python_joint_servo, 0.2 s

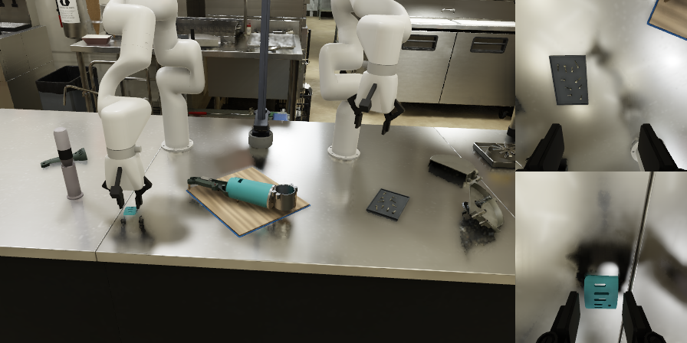R joints -1 17 -2 130 2 33 -10, 522 -361 40, 0 0 -100, 8 -100 0, 42. L joints -14 -27 11 137 6 70 -35, 399 331 259, 0 0 -100, -50 -87 0, 70. Camera 1468 48 674, -88 -3 -48, -5 100 3
right.servo_j([-0.024, 0.298, -0.043, 2.272, 0.028, 0.569, -0.167])
right.gripper.move(0.042)
left.servo_j([-0.236, -0.471, 0.199, 2.388, 0.096, 1.223, -0.617])
left.gripper.move(0.070)

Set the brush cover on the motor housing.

right.servo_j([-0.023, 0.312, -0.042, 2.270, 0.029, 0.555, -0.166])
